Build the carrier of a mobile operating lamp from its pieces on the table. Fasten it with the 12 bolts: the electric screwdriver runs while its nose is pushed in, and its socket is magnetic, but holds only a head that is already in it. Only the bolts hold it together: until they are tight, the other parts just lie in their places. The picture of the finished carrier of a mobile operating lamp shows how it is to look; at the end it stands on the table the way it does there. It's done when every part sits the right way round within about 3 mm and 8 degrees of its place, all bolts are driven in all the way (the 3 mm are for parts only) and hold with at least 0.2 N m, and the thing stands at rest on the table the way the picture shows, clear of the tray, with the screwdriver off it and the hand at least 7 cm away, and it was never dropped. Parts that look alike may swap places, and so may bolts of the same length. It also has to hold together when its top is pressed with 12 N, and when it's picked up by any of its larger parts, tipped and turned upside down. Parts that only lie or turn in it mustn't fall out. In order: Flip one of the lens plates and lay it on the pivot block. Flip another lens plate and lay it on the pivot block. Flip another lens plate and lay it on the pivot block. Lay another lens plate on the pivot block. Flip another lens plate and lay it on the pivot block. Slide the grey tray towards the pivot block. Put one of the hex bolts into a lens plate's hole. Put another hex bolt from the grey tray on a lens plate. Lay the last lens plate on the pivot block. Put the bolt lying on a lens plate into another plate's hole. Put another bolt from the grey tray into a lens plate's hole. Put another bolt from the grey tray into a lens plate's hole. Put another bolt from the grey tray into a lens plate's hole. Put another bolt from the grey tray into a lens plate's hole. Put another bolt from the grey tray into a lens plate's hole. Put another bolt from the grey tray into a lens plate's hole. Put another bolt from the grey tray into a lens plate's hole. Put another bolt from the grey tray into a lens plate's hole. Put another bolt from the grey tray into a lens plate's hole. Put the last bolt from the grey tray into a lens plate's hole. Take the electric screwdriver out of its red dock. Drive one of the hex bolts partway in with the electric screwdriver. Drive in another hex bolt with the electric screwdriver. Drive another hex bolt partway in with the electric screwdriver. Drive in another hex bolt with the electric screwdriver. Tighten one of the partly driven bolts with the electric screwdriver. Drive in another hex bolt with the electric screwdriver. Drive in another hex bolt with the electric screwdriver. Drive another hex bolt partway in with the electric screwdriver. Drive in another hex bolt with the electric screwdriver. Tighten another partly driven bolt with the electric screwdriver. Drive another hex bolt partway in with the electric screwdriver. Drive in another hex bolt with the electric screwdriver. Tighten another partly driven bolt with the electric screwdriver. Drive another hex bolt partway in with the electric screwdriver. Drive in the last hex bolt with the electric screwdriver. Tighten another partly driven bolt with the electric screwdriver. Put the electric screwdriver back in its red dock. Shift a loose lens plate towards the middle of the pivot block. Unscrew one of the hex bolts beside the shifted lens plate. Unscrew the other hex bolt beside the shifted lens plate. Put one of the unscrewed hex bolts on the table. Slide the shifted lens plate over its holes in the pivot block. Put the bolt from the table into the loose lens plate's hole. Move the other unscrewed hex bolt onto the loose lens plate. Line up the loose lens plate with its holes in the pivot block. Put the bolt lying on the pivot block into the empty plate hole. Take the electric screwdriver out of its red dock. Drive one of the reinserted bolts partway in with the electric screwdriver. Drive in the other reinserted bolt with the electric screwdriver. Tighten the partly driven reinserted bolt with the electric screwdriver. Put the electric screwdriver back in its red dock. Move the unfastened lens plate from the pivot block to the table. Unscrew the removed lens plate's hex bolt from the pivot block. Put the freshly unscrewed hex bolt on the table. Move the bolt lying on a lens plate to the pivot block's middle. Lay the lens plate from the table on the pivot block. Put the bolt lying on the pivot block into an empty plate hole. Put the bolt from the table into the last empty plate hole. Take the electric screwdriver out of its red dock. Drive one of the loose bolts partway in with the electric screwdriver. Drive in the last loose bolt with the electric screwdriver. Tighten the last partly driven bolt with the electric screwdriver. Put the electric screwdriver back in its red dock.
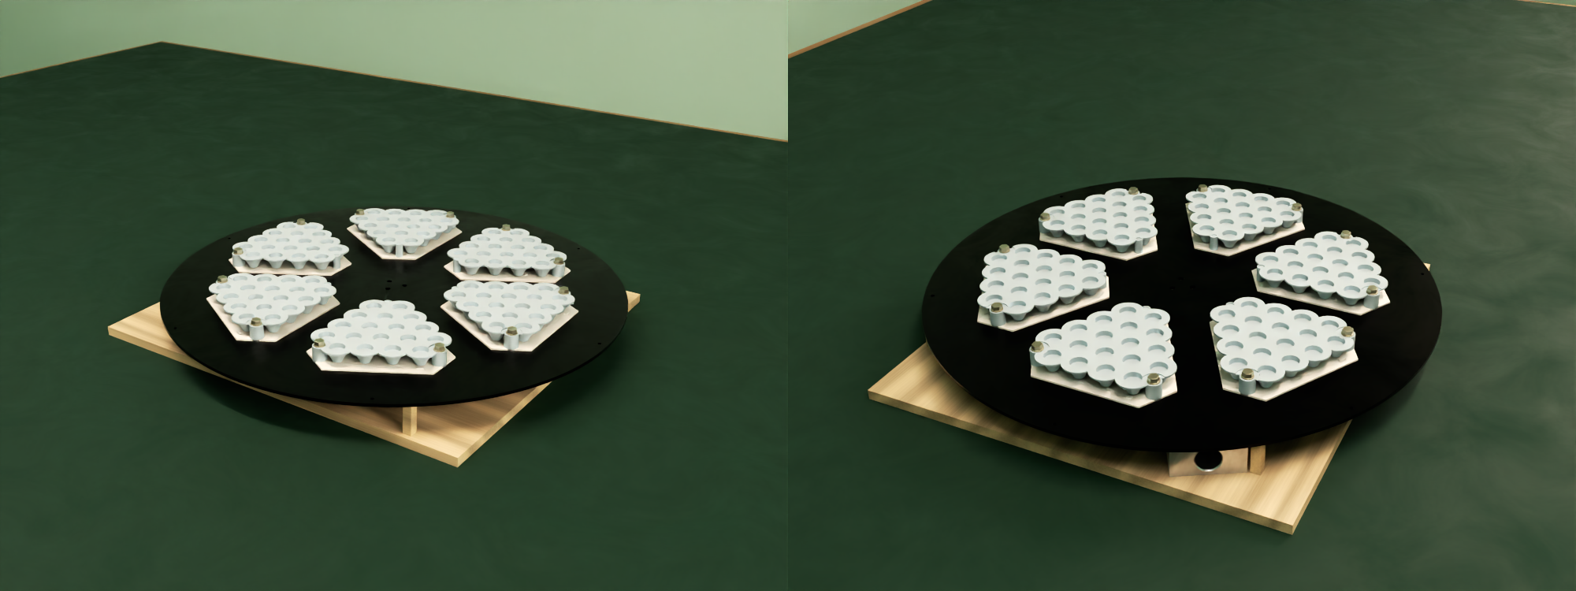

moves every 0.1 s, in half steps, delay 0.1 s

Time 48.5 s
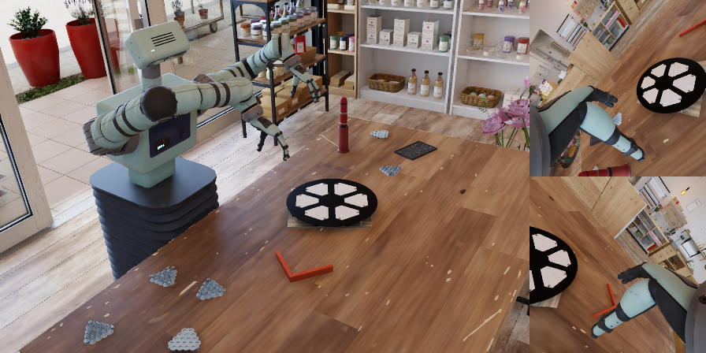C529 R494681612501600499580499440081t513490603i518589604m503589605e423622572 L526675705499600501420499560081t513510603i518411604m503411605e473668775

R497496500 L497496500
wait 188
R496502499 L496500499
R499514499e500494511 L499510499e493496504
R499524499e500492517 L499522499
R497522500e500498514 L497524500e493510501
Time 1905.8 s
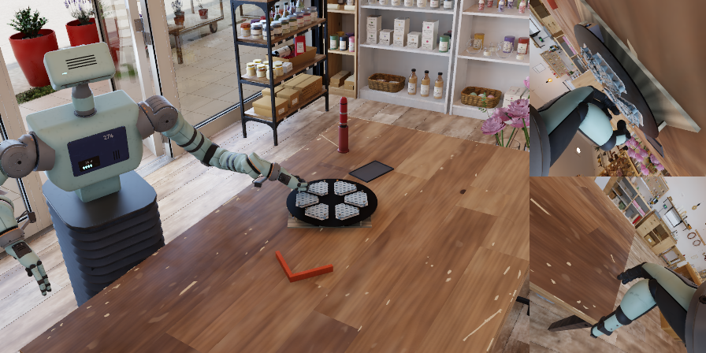C529 R339717522502600499570498429081t513489603i518587605m503589605e251683555 L520736663571536561442481579005t515473590i515448591m505464562e433730713

L494460494
L497478497
hold
L500496503
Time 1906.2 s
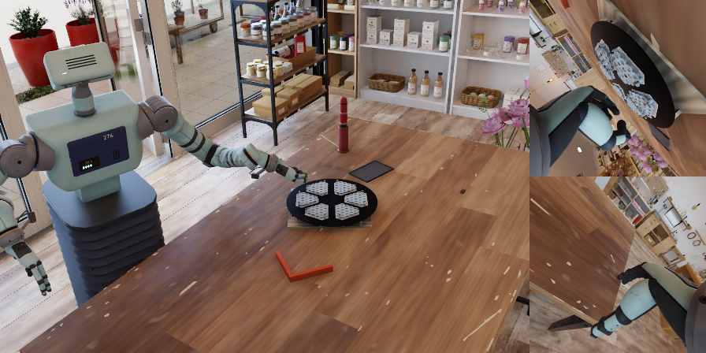C529 R339717522502600499570498429081t513489603i518587605m503589605e251683555 L519729662571536561442481579005t515473590i515448591m505464562e435730712

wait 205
Lt500501503i499498504m500500502
Lt500510510i499488511m499498514
Lt500524514i500474514m498481534
Lt500532510i501469508m499462538
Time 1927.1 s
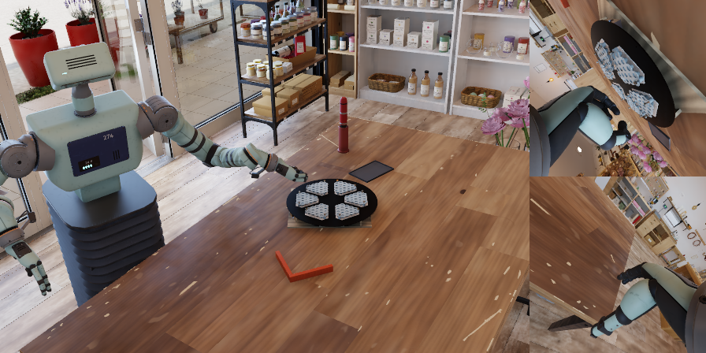C529 R339717522502600499570498429081t513489603i518587605m503589605e251683555 L519729662571536561442481579014t515478596i514440600m505464571e435730712

Lt500527504i503477502m499454529
Lt498516500i504488499m500463511
Lt498508499m500479501
Lm500490499
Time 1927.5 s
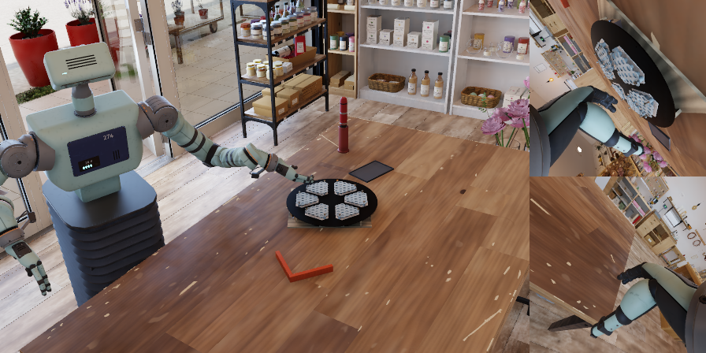C529 R339717522502600499570498429081t513489603i518587605m503589605e251683555 L519729662571536561442481579081t514509604i517412604m503417606e435730712

hold
hold
Li500498499
hold
L499494499494498503500
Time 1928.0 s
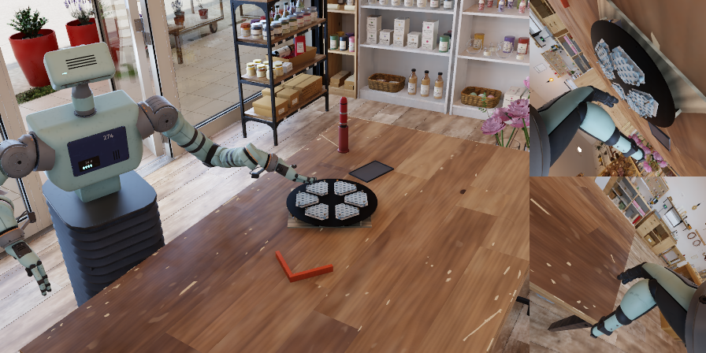C529 R339717522502600499570498429081t513489603i518587605m503589605e251683555 L519729662571536561442481579081t513511603i518414605m503410605e435730712

L499488499487498504500
L499480499479496507500
L499474499473494510500
L500472497469492511500
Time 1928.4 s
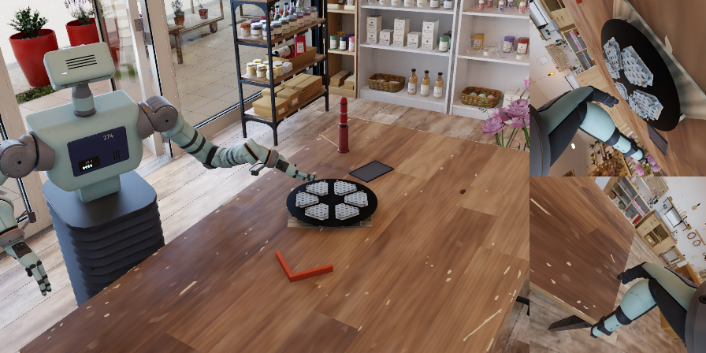C529 R339717522502600499570498429081t513489603i518587605m503589605e251683555 L519726661567549557440490579081t513511603i518414605m503410605e435731709

L500468494466492511500e510506473
L499468496465492512500
L500470500465492512500
L501472499466492511500
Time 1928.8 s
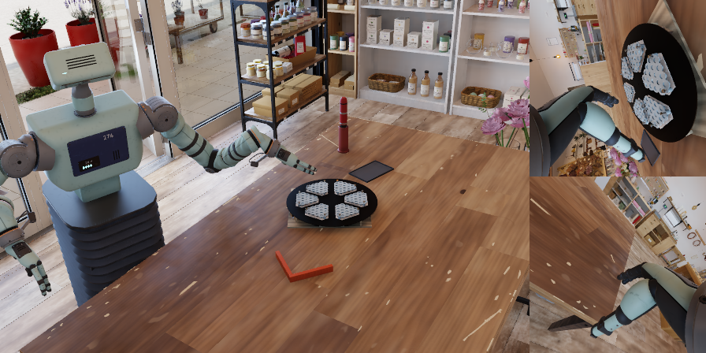C529 R339717522502600499570498429081t513489603i518587605m503589605e251683555 L519720660558568545435505576081t513511603i518414605m503410605e437733703

L501470499466492511500
L501470499467492512500
L501472499467492512500
L500472500466492511500
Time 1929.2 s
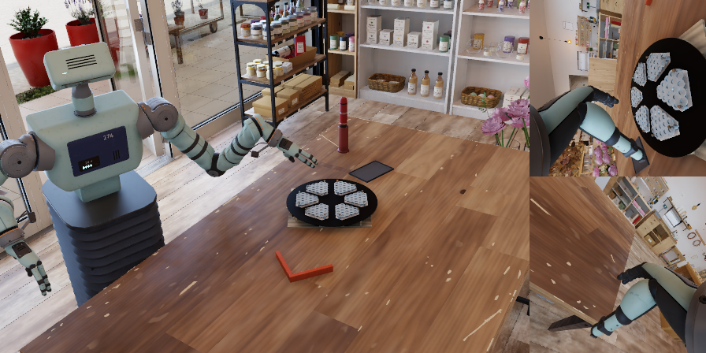C529 R339717522502600499570498429081t513489603i518587605m503589605e251683555 L519715659549583528430518569081t513511603i518414605m503410605e440733697

L500472500466492511500
L500472500467492512500
L500474500467492512500
L500472500466490511500
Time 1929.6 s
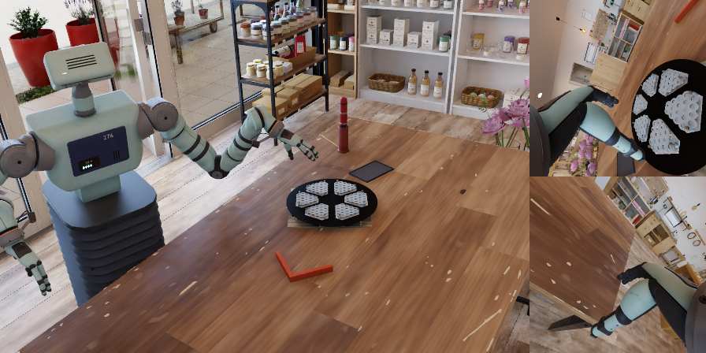C529 R339717522502600499570498429081t513489603i518587605m503589605e251683555 L520709659539592508424528558081t513511603i518414605m503410605e443732692

L500472500466492511500
L501472499466492511500
L501472499466492511500
L499474499466492511500
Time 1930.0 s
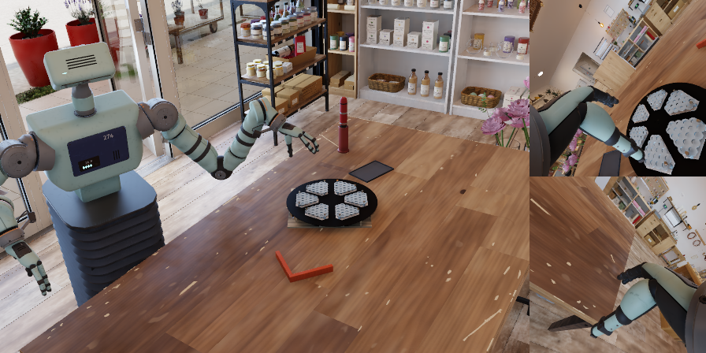C529 R339717522502600499570498429081t513489603i518587605m503589605e251683555 L520704658531594485418535545081t513511603i518414605m503410605e445731688

L499476499466492511500e507498479
L500476500466492511500
L500474500465492512500
L500474500467492512500
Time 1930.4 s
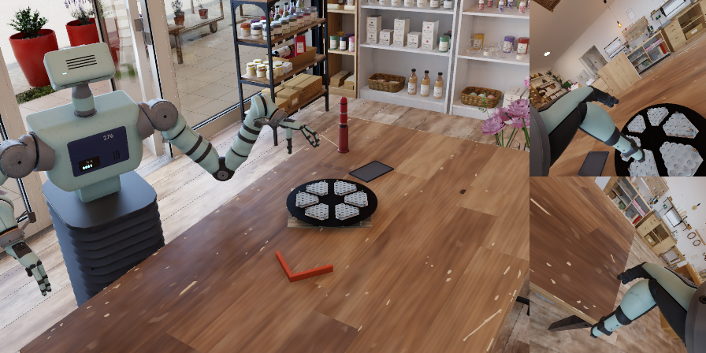C529 R339717522502600499570498429081t513489603i518587605m503589605e251683555 L520699657525589462412537530081t513511603i518414605m503410605e447731684

L499474501467492512500
L497474500466492511500e503498480
L500474500466492511500
L499476499466492511500
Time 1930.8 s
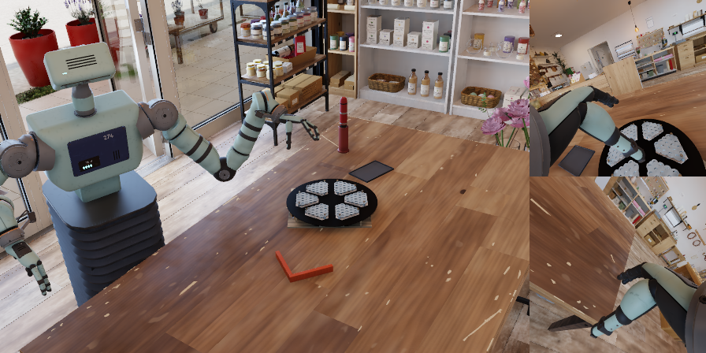C529 R339717522502600499570498429081t513489603i518587605m503589605e251683555 L520694657520578441407535515081t513511603i518414605m503410605e448730681

L499476499466492511500
L499476499466492511500
L500476500465492512500e500500475
L499476499466492511500
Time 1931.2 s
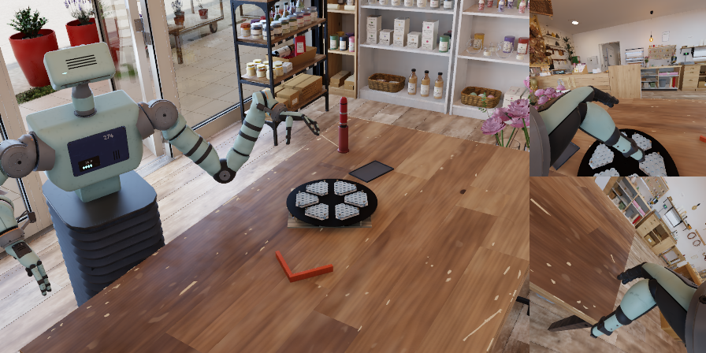C529 R339717522502600499570498429081t513489603i518587605m503589605e251683555 L520689656518562423404528500081t513511603i518414605m503410605e448730678

L497478497466492511500
L497476497466492511500
L499476496467492512500e499500470
L499476496465492512500
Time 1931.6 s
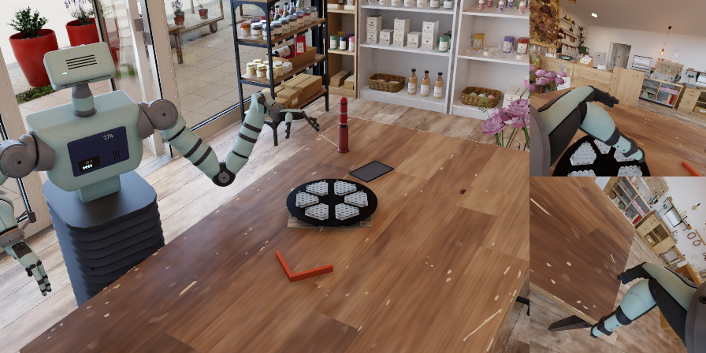C529 R339717522502600499570498429081t513489603i518587605m503589605e251683555 L520684654518542411402517488081t513511603i518414605m503410605e447730672

L499476499466492511500
L499476499466492511500
L497478497466492511500e492498460
L497480497467492512500
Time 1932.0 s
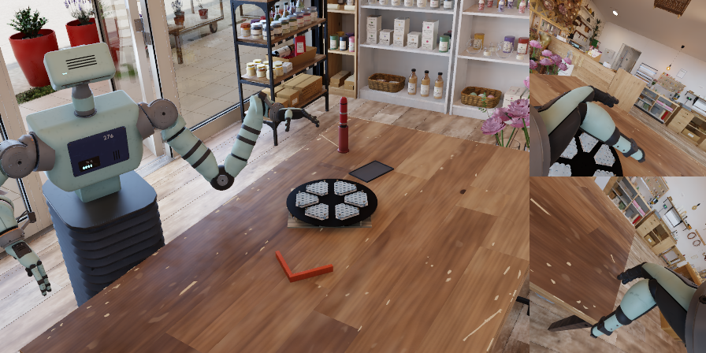C529 R339717522502600499570498429081t513489603i518587605m503589605e251683555 L519680653521518404402504479081t513511603i518414605m503410605e446731665

L497482497469494511500
L497486497476496507500
L499488499484496504500
L499492501
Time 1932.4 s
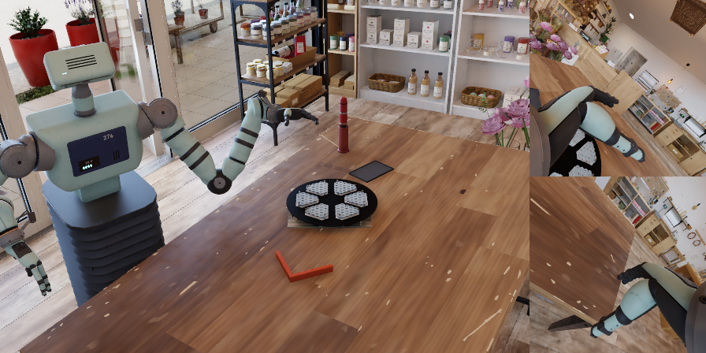C529 R339717522502600499570498429081t513489603i518587605m503589605e251683555 L519677652525502403403494475081t513511603i518414605m503410605e445730660

hold
L499498501500500500500
L499498501
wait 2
B499506504
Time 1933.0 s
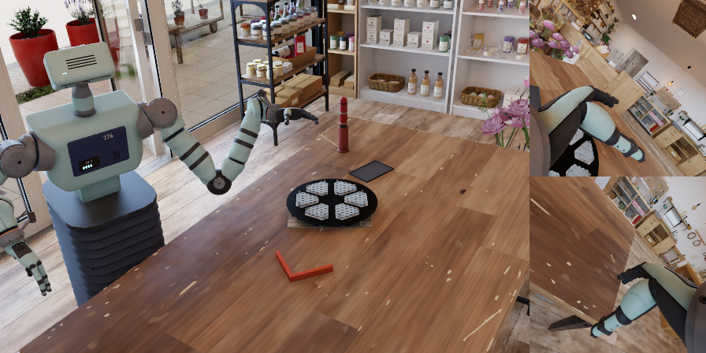C529 R339717522502600499570498429081t513489603i518587605m503589605e251683555 L519676652525501403403494475081t513511603i518414605m503410605e444730660

B498517511
B496528518
B494539524
B492548530
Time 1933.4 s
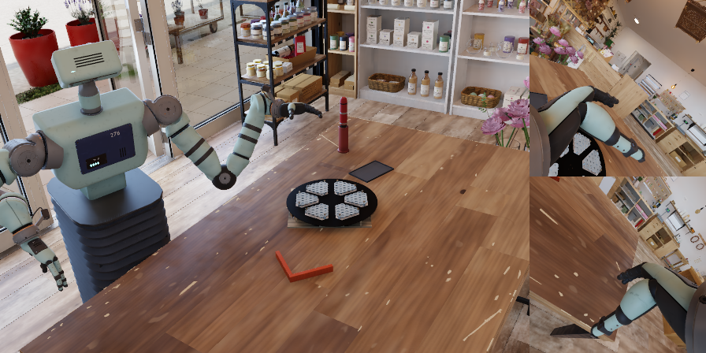C529 R355717530502600499574498433081t513489603i518587605m503589605e265683558 L527676669530501405405494470081t513511603i518414605m503410605e453730674

B491555535
B490559537
B490562539
B490562539
